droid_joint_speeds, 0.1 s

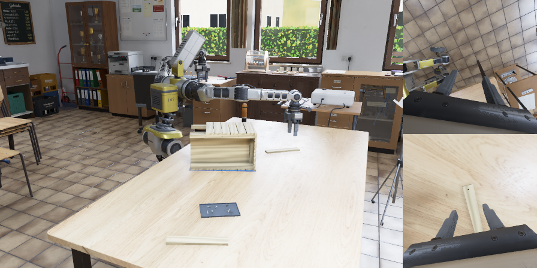R joints 113 78 -122 44 -80 87 -12, 352 -693 108, 0 0 -100, -40 -92 0, 58. L joints 123 50 -99 95 -67 105 126, 429 250 289, 0 -1 -100, 98 -18 1, 58. Torso joints 312. Base. Camera -1169 -1861 662, 57 77 -29, 80 -60 0

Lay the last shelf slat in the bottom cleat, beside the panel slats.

[-0.06, 0.03, 0.00, 0.06, 0.02, -0.06, 0.03, 0.48, 0.00, 0.00, 0.00, 0.00, 0.00, 0.00, 0.00, 0.47, 0.000, 0.000, 0.000, 0.00]
